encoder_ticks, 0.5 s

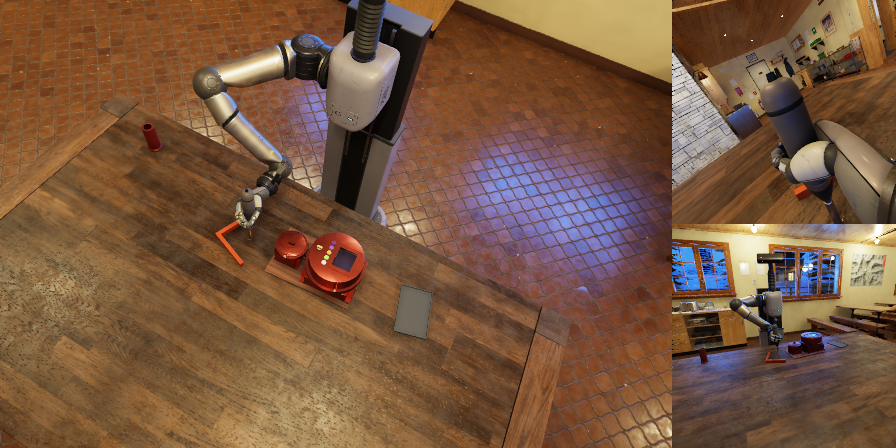R joints 92 39 42 124 161 -89 -148, 505 -72 146, 79 59 -19, 60 -80 0, 0, tips 14 40 101, 18 46 104, 3 48 104, -11 44 101. Torso joints 761. Base. Camera 973 336 1168, -50 -17 -85, -48 87 10
3097,2493,2522,3461,3876,1037,366,0,14,40,101,18,46,104,3,48,104,-11,44,101,761,0,0,2048

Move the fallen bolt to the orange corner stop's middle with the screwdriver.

3103,2502,2515,3468,3873,1041,365,0,20,45,99,17,39,101,3,47,104,-11,44,101,761,0,0,2048
